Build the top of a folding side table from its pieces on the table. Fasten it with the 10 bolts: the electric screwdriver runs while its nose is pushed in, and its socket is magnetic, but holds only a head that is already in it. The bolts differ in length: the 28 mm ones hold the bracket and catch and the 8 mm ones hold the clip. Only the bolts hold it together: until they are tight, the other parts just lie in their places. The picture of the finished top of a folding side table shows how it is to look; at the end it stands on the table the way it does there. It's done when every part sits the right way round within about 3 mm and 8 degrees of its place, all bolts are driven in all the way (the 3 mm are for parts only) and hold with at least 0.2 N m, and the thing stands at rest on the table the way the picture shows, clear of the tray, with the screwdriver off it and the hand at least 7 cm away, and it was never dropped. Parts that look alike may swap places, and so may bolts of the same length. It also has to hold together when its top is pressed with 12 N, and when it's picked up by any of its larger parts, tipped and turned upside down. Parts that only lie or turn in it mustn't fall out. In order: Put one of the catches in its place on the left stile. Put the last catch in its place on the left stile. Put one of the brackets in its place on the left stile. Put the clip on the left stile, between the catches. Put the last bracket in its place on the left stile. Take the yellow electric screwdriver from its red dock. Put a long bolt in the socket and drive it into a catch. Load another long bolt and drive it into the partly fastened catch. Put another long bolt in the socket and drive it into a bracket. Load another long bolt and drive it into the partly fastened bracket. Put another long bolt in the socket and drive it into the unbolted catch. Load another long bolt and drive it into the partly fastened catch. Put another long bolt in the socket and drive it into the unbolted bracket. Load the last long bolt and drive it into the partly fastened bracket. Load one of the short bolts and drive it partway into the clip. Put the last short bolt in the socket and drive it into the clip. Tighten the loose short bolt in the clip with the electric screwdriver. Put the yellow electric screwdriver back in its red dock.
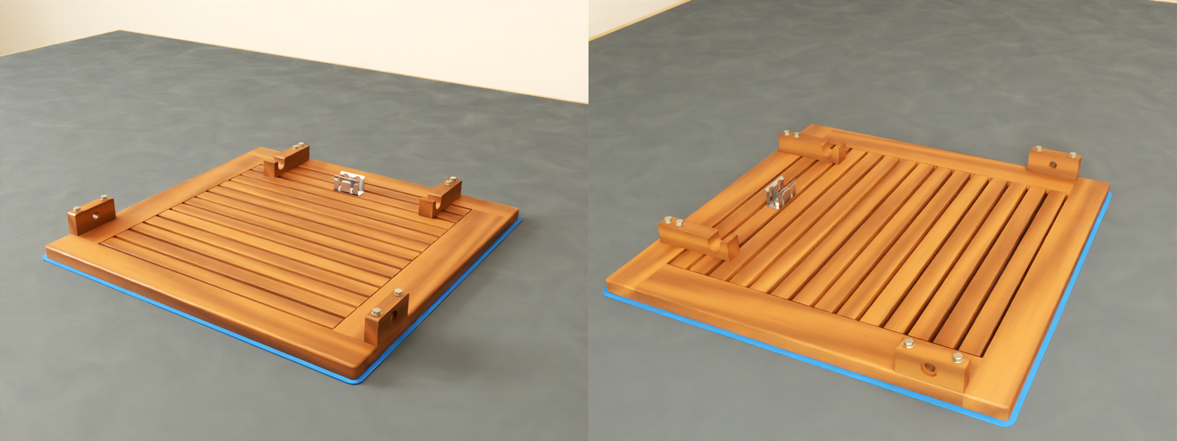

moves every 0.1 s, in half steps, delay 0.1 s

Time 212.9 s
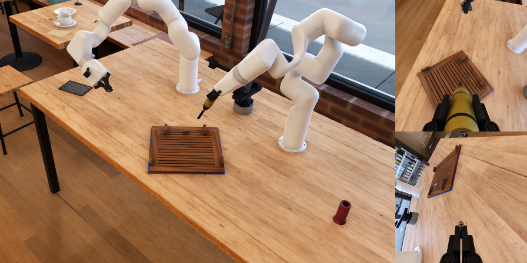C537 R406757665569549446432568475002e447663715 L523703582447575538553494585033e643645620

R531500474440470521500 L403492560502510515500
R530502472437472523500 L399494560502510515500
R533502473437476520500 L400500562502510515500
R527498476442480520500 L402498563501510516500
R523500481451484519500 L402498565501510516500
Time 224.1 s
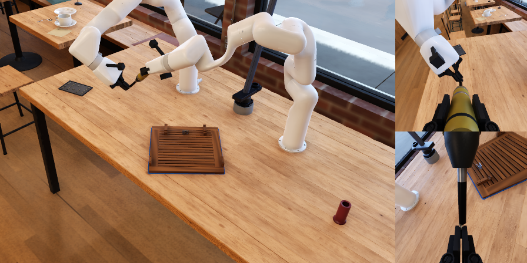C537 R430739645573569503474531409002e460654704 L456707627436555554569512571033e594646604

hold
R502496496
R504494495
R504492495
R505494497
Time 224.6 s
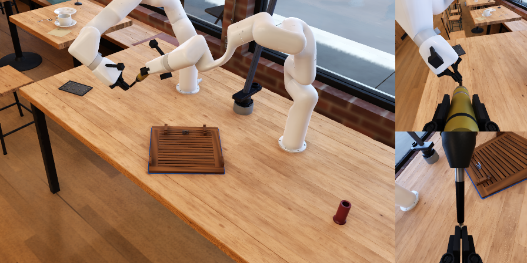C537 R430739644573569503474532409002e460655704 L456707627436555554570512571033e594646604

hold
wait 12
R503500501
R501502502
R499502503
hold
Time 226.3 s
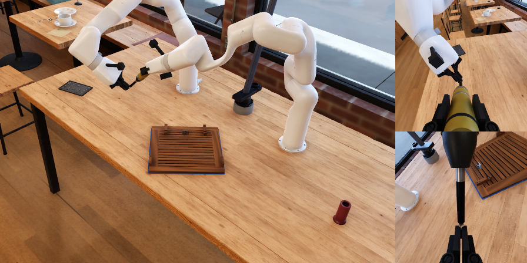C537 R430739644573569503474531409002e460654704 L456707627436555554570512571033e594646604

R503498501
R503496498
R505494497
R507492496
hold
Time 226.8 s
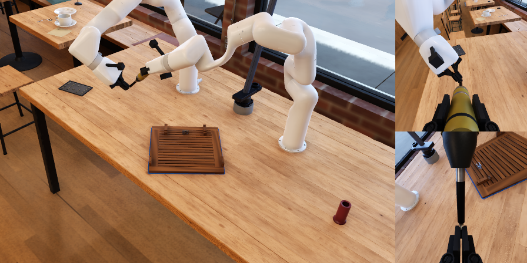C537 R430739645573569503473532409002e460654704 L456707627436555554570512571033e594646604

R505496497499498498500
hold
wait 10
R502498499
R498502501
R499504503
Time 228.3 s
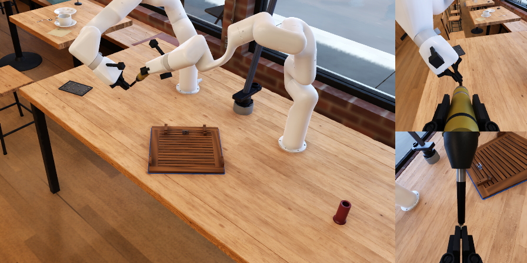C537 R430739645573569503474531409002e460654704 L456706627436555554570511571033e594646604

R499502503
R500498500
R502496496
R504494495
R507492496
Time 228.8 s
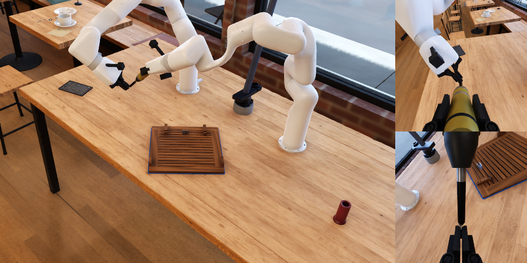C537 R430739645573569503474531409002e460655704 L456707627436555554570512571033e593647604

R506492494
hold
R502496499
hold
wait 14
R503498498500500500514
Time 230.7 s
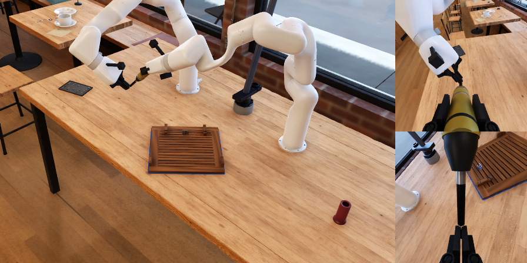C537 R430738644573569503474531409002e460654704 L456706627436554554570512571033e594646604

R503498498500500500508
hold
hold
R496498500
R487492501
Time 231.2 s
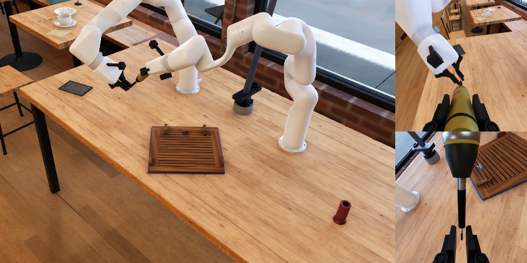C537 R431738644573569503474531409014e461654704 L456707627436555554570512571033e593647604

R473480502502502499500
R455464504506506501500 L501494497
R445462510514514503506 L504492495
R446474519526526508500 L507488493
R453494527539538509500 L510488494
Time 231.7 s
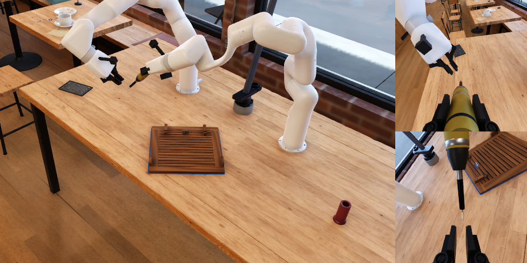C537 R421731645571570502467537413015e457656703 L456706627436555554569512571033e594646604

R458504531543546513500 L511490495498502497500
R462508533544550515500 L513494494496502493500
R463508535543554513500 L513498494493500493500
R463510535543554513500 L512504497492500491500
R461510536543554513500 L514512500490500487500
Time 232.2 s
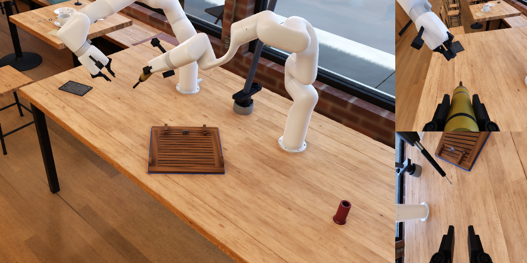C537 R411732654564577501432558455020e458656703 L460705625439560552570511570033e597645604

R463508535542554514500 L515512498489500486500
R461508536539556514500 L518510498489500486500
R462508538539558514500 L520512497488500484500
R464510537538558512500 L520512495487500482500
R464510534536558513500 L520512497487500482500
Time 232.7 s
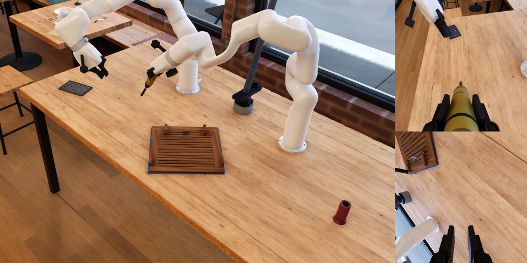C537 R401735663556583501418555516020e459655704 L464709625448573544572508569033e598645605

R462512538534560514500 L520512497487500482500
R461512536532560513500 L520514497487500482500
R460514534532560513500 L520512497487500482500
R462514533532560513500 L520512497488500481500
R464516534531562512500 L520512495487500482500
